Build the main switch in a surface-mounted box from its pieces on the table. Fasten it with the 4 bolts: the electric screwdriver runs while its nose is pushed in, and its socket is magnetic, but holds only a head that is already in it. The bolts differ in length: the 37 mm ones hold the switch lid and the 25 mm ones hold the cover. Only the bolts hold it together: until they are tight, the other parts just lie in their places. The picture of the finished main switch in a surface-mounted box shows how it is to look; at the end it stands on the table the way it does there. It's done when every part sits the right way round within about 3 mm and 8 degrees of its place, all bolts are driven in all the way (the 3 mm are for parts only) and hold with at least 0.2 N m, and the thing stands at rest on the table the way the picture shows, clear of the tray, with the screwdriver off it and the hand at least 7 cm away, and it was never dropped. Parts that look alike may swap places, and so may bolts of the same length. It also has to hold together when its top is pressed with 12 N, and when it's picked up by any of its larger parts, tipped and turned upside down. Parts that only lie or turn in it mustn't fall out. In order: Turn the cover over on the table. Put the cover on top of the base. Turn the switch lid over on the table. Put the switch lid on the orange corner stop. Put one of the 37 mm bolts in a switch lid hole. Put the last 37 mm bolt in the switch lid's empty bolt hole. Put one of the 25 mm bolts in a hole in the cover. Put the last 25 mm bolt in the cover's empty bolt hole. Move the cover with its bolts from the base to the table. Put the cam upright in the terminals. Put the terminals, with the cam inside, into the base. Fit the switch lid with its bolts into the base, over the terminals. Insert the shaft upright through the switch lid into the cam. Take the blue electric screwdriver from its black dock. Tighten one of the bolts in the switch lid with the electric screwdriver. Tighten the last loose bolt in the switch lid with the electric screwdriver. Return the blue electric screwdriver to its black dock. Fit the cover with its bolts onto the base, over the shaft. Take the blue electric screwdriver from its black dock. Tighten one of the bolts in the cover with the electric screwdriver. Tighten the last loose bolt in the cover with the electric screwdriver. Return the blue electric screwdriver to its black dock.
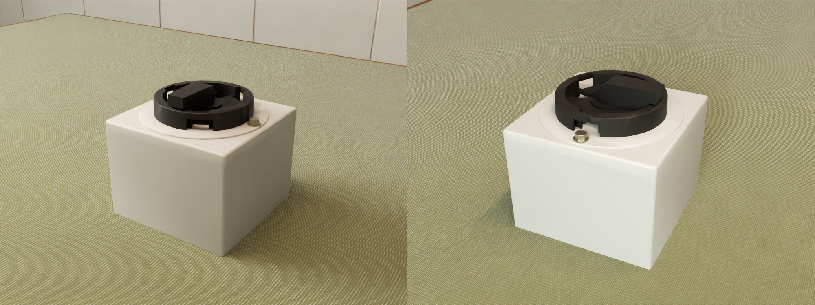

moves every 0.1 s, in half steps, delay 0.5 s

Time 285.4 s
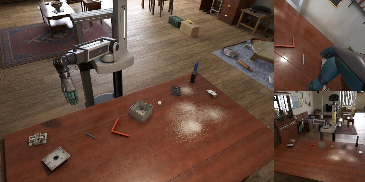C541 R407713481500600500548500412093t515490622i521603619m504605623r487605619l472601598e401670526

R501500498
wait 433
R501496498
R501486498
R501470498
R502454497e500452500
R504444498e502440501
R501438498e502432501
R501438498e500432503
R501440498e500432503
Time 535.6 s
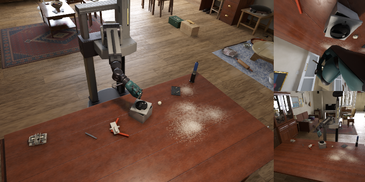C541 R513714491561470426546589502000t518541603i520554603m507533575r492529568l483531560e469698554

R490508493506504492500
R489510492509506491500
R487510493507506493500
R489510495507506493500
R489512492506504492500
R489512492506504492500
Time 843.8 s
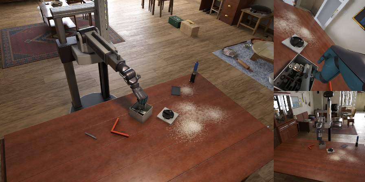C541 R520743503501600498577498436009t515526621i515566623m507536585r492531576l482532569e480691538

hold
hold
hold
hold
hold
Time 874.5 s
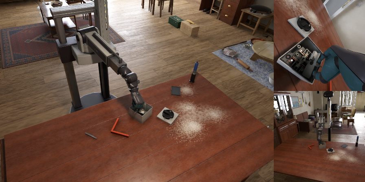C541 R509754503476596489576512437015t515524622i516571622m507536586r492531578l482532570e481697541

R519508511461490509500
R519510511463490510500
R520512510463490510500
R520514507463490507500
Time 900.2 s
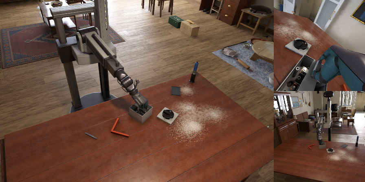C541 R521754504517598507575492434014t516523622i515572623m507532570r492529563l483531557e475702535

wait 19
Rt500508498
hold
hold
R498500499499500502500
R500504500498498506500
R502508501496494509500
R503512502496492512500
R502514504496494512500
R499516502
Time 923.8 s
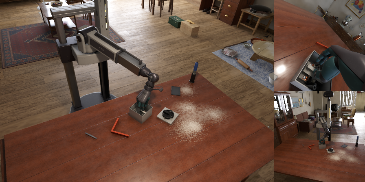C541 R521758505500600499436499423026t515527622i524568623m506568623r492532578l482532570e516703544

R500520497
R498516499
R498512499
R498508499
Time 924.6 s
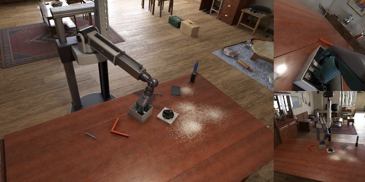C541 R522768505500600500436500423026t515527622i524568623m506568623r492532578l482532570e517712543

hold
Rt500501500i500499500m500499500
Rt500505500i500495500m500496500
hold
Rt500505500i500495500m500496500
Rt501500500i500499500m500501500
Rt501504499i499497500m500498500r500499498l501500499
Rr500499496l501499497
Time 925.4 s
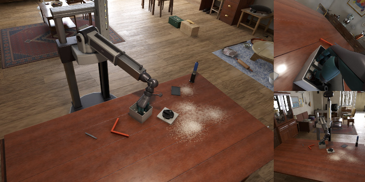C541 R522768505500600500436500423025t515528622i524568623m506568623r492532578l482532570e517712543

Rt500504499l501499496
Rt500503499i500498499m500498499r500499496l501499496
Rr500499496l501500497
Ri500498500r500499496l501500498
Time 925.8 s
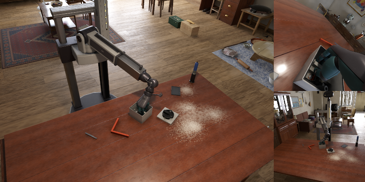C541 R522768505500600500436500423016t515532622i524563623m506565623r492532578l482532570e517712543

Rm500499500r500499496
hold
hold
Rl501500500
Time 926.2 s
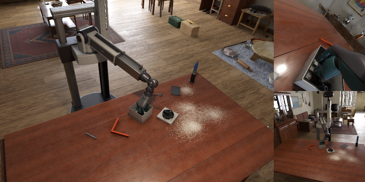C541 R522768505500600500436500423011t516535621i523561622m506562622r492530573l483531565e517712543

hold
Rt500503500
hold
Rm500499500
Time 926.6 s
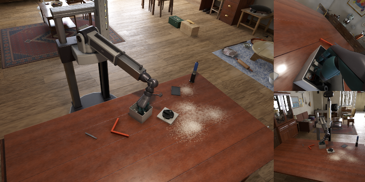C541 R522768505500600500436500423010t516535621i523560622m506561622r492529571l483531564e517712543

Rt501508497i500496499m500496499r500500498l501500500
R498500499t501511495i499494498m500494498r500500496l501500498
Rr500499496l501500497
Rt501511496i499493498r500499496l501500497
Rr500499496l501500497
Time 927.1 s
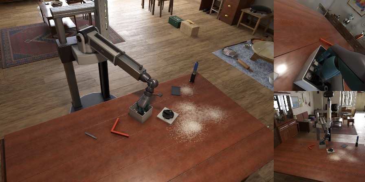C541 R522768505500600500436500423010t516536622i523560622m506561622r492529571l483531563e517712543

Rr500500496
Rl500500498
Rr499500497
hold
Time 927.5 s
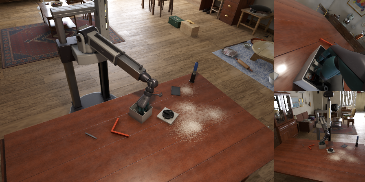C541 R522768505500600500436500423008t516537621i523560622m506560622r492529568l483531560e517712543

hold
R500500497
R501500496r500501499
R502500497
R502500497500502500500
R502500497m499495498
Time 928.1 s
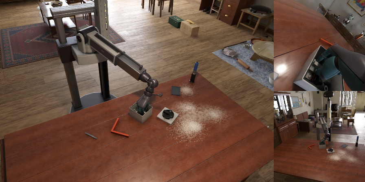C541 R522768505500600500436500423008t516537621i524560622m506560622r492528564l483531557e517712543

R504498495m500496499
hold
Rm500497499
hold
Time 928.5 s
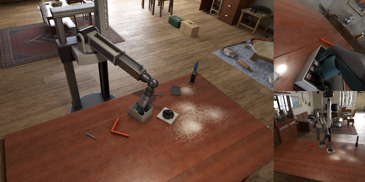C541 R522769504500600500436500423003t516540620i523558622m506559622r492529563l483531557e517712543

hold
hold
hold
hold
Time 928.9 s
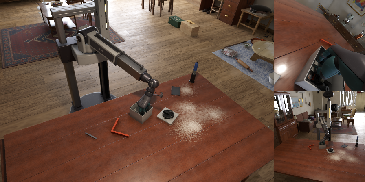C541 R523768504500600500436500423002t516541620i523557622m506558622r492529563l483531557e518712542

hold
hold
Rt500507497
hold
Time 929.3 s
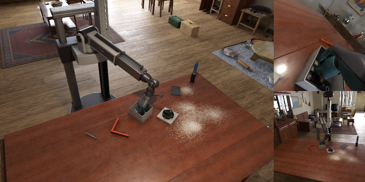C541 R523768504500600500436500423002t516541620i523557622m506558622r492529563l483531557e518712542

hold
Rm500496498
hold
hold
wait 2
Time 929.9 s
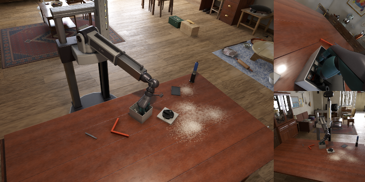C541 R523768504500600500436500423002t516541620i523557622m506558622r492529563l483531557e518712542

hold
hold
R501500498
R502500497
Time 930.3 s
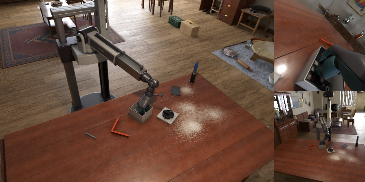C541 R523768504500600500436500423002t516541620i523557622m506558622r492529563l483531557e518712542

R502500497
R501500498t501507498
hold
hold
Rt501507497
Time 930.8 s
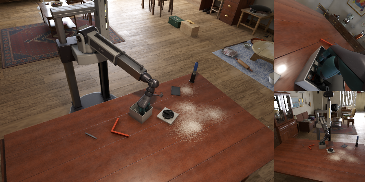C541 R523768504500600500436500423002t515541620i523557622m507558622r492529563l483531557e518712542

hold
hold
hold
hold
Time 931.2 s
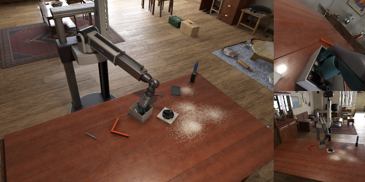C541 R523768504500600500436500423002t515540620i523557622m507558622r492529563l483531557e519712542

hold
hold
hold
hold
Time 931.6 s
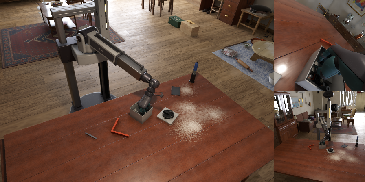C541 R523768504500600500436500423002t515540620i523557622m507558622r492529563l483531557e519712542

hold
hold
hold
hold
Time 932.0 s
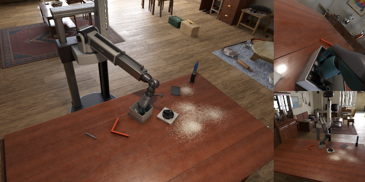C541 R523768504500600500436500423002t515540620i523557622m507558622r492529563l483531557e519712542

hold
R500500497
R501500498500502500500
hold
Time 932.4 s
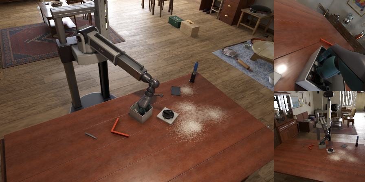C541 R523768504500600500436500423002t515540620i523557622m507558622r492529563l483531557e519712542

hold
Rt502507497
hold
hold
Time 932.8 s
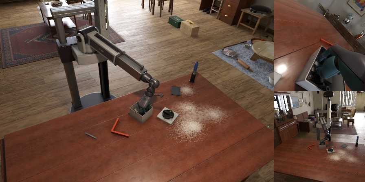C541 R524769504500600500436500424002t515540620i523557622m507558622r492529563l483531557e519712542

Rt501508497
hold
hold
hold
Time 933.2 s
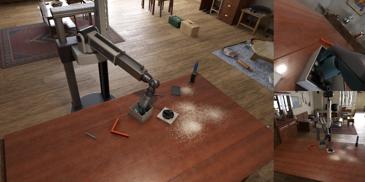C541 R524769504500600500435500424002t516540620i523557622m507558622r492529563l483531557e519712542

hold
hold
hold
hold
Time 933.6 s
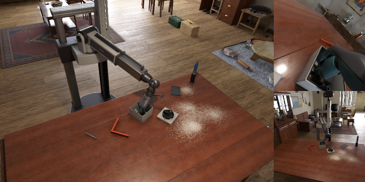C541 R524769504500600500435500424002t516540620i523557622m507558621r492529563l483531557e519712542

hold
hold
hold
hold
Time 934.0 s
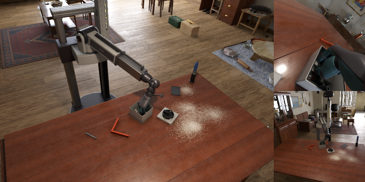C541 R524769504500600500435500424002t516540620i523557622m507558621r492529563l483531557e519712542

hold
hold
hold
hold
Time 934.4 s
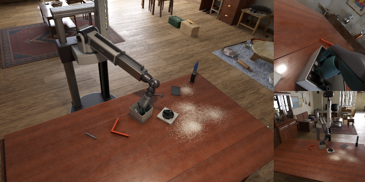C541 R524769504500600500435500424002t516540620i523557622m507558621r492529563l483531557e519712542

hold
R497500498
R496500499
hold
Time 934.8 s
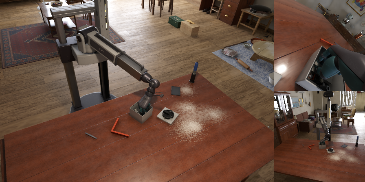C541 R524769504500600500435500424002t516540620i523557622m507558621r492529563l483531557e519712542

hold
hold
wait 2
Rt500506498i499496499m499497499
Rt500502500i500499500m500499500
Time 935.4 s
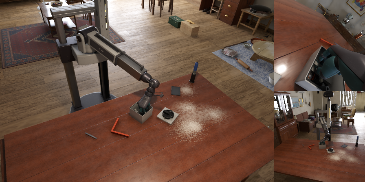C541 R523768504500600500435500424002t516540620i523558622m507558621r492529563l483531557e519712542

Rt500499500i500501500m500501500
Ri500501500
Rt500499499i500503500
Rt500499500i501504501m500501500
Rt500497500i500503500m500503500
Rt500491501i500506500m500507501r500500503l500500502
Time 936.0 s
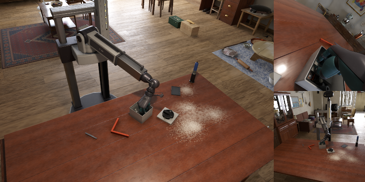C541 R523768504500600500435500424003t516540621i523558622m506558622r492529563l483531557e519712542

Rt499491501i500506500m500507501l500500505
Rt499492501m500506501r500501510l499501510
Rr499501510l499502510
Rr500500506
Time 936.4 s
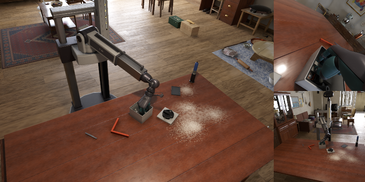C541 R523769504500600500435500424008t516538620i524562623m506560622r492529563l483531557e519712542

Rt500498500r499502506l500501504
Rr500501503
hold
Rr500501501l500500501
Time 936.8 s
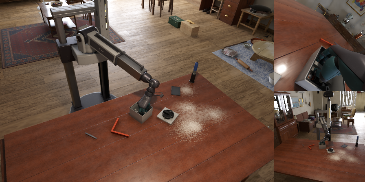C541 R523769504500600500435500424023t515529621i524568623m506567623r492529570l482531564e519712542

hold
Rt500500501
hold
R500492497
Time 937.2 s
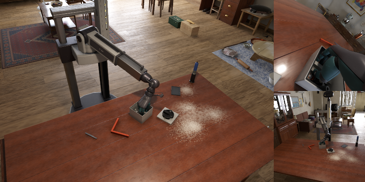C541 R523769504500600500435500424026t515527622i524568623m506568623r491532578l482532570e519712542

R500484497
R498474499
R500470500
R500466500
R501466498
R500468497
R498476499
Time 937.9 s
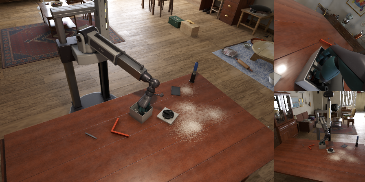C541 R523765504500600500435500424026t515527622i524568623m506568623r491532578l482532570e519710542

R498484499
hold
R500498497
hold
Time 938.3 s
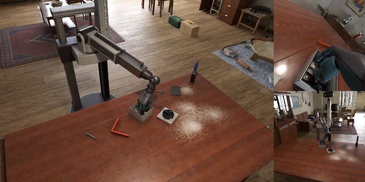C541 R524759504500600500435500424026t515527622i524568623m506568623r491532578l482532570e519704542

hold
hold
hold
hold
